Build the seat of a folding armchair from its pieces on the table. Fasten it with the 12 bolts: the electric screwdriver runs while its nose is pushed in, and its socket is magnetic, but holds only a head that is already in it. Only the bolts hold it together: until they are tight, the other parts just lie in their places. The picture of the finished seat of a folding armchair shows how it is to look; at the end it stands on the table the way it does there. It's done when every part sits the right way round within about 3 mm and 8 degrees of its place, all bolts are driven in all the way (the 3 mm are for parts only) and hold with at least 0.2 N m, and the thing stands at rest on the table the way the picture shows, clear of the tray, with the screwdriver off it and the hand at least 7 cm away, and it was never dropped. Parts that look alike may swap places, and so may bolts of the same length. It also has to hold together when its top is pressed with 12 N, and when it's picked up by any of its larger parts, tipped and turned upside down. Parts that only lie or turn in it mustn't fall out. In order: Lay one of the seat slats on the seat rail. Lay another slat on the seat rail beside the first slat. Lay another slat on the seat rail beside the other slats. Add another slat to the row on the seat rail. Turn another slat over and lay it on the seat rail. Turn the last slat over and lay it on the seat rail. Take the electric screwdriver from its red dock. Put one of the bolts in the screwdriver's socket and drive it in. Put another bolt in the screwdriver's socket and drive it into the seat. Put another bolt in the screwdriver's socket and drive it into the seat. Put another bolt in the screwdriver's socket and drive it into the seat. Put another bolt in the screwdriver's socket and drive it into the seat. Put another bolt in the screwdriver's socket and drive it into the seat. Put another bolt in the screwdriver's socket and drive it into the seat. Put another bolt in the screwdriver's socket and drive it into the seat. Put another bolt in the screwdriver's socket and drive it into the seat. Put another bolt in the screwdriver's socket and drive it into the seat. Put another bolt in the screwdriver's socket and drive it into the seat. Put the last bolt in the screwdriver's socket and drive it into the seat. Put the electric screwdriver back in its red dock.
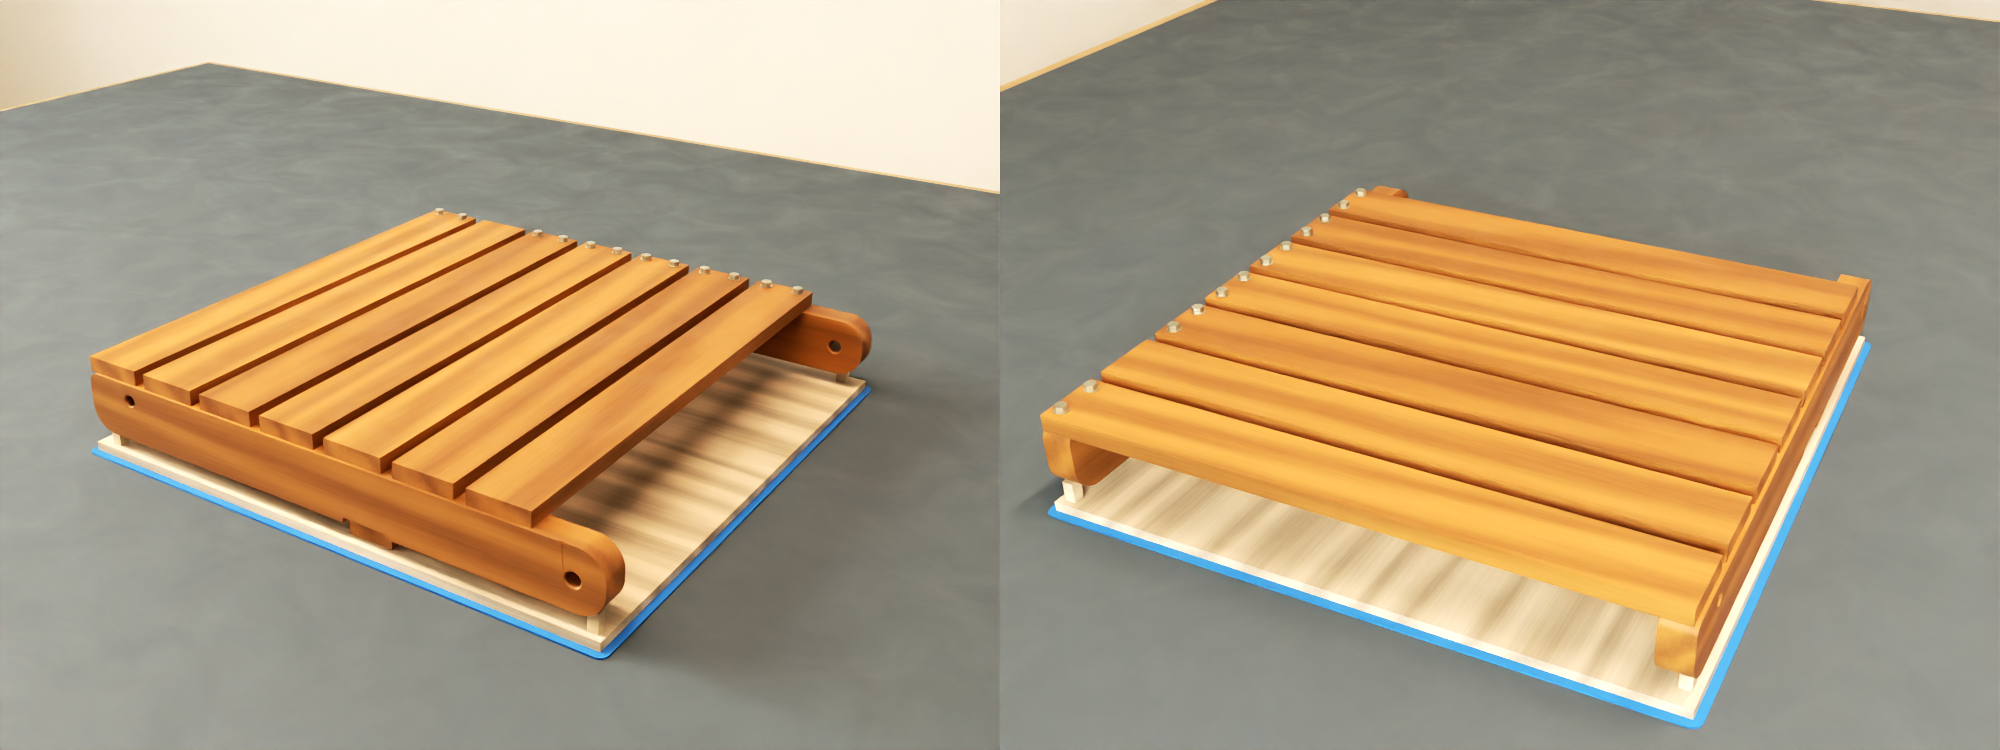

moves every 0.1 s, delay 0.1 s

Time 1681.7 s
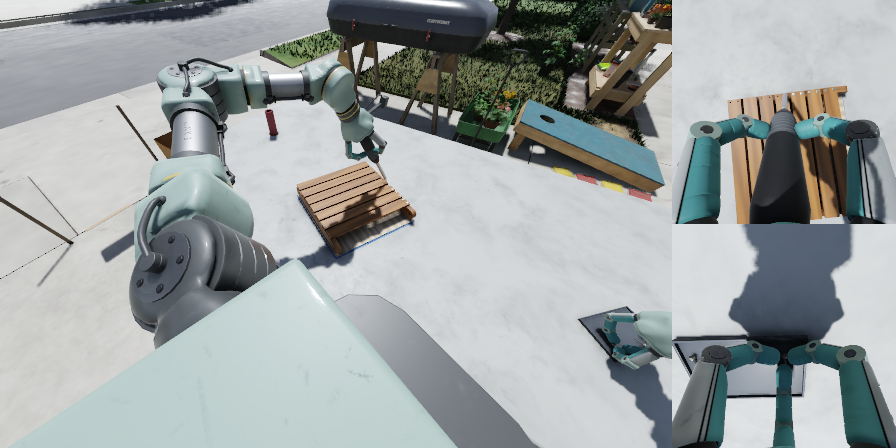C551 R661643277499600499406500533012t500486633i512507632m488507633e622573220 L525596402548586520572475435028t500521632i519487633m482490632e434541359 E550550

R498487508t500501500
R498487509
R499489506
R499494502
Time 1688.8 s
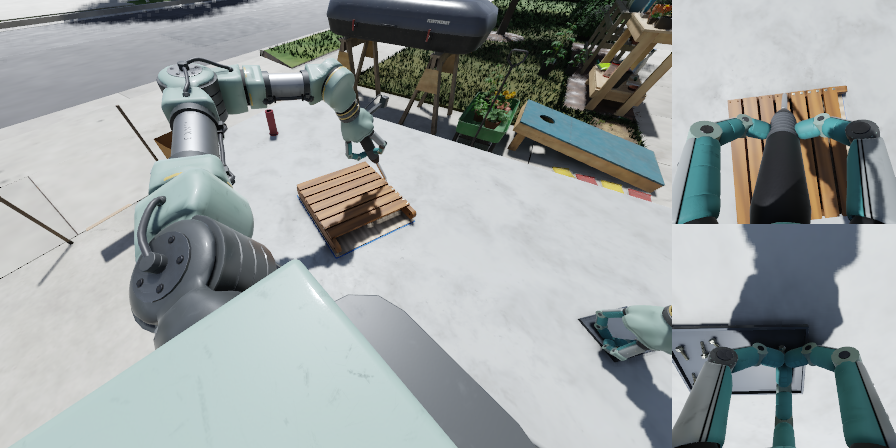C550 R660645281499600500405500532001t500492633i508505632m492504633e620574224 L525596402548586520572475435028t500521632i519487633m482490632e434541359 E550550

Rt500501498i497498497m504498497
R499500498t500502497i496497496m504497496
R499496498t500503498i496498497
R499493498
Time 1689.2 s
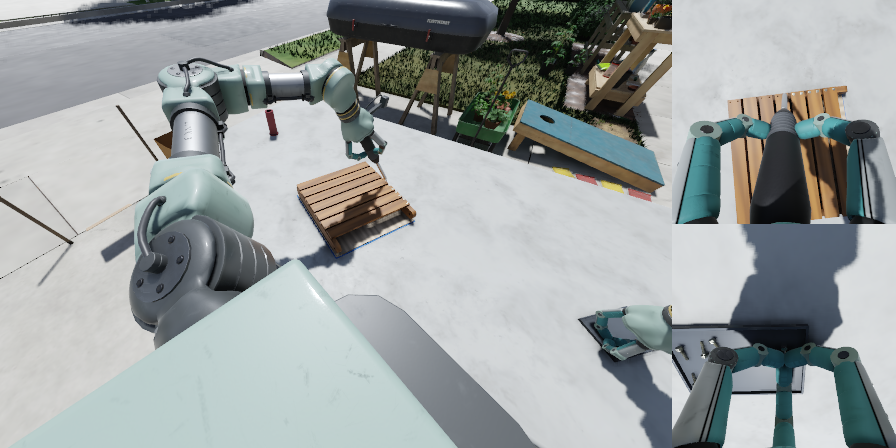C550 R660645281499600500405499532000t500492632i507504632m493504632e620574224 L525596402548586520572475435028t500521632i519487633m482490632e435541359 E550550

R499491498
R499489498
R498487498
R499485498
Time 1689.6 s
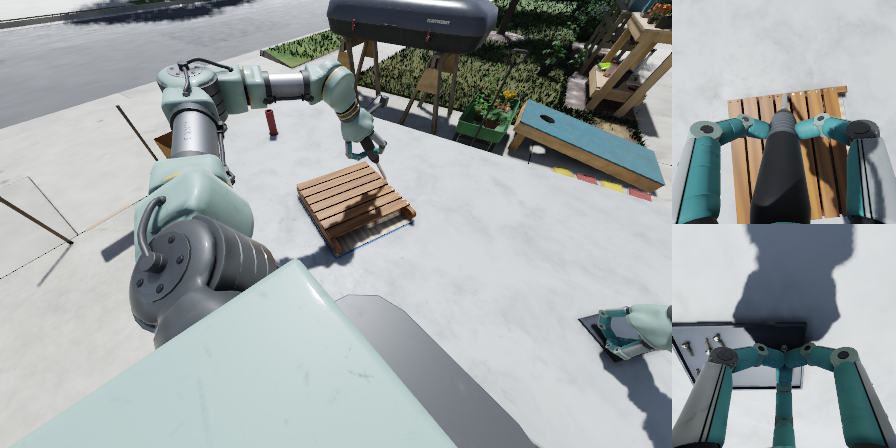C551 R660644281499600499405500533000t500492632i507504632m493504632e621572223 L525596402548586520572475435028t500521632i519487633m482490632e434541359 E550550

R500486497
R500489498
hold
R499498498
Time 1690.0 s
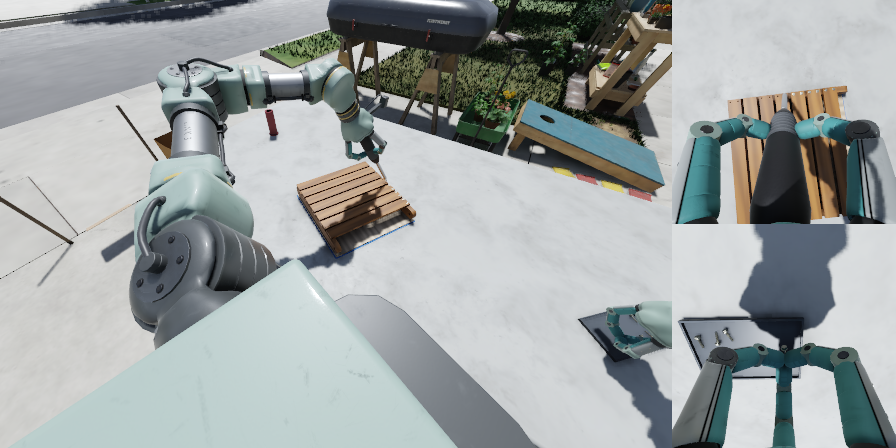C551 R660639281500600500405500532000t500492632i507504632m493504632e622570221 L525596402548586520572475435028t500521632i519487633m482490632e434541359 E550550

hold
hold
hold
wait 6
Rt500503499
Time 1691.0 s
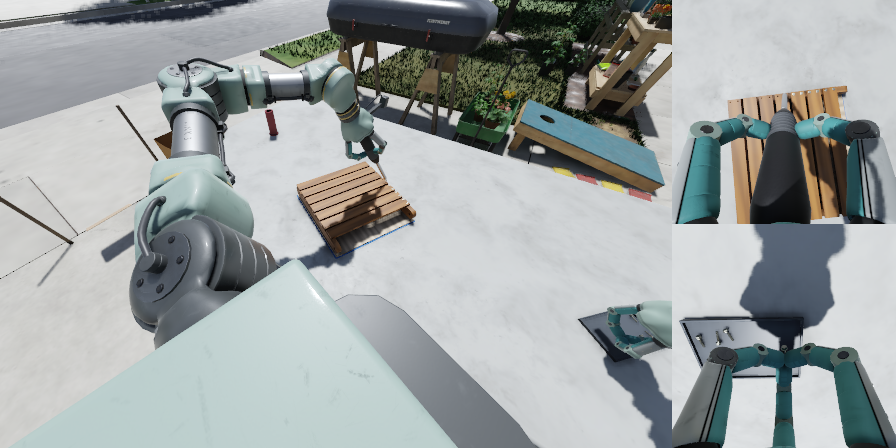C551 R660638281499600500405500532000t500492632i507504632m493504632e622570221 L525596402548586520572475435028t500521632i519487633m482490632e434541359 E550550

hold
hold
Ri496497497m505497497
hold
Lm515509490
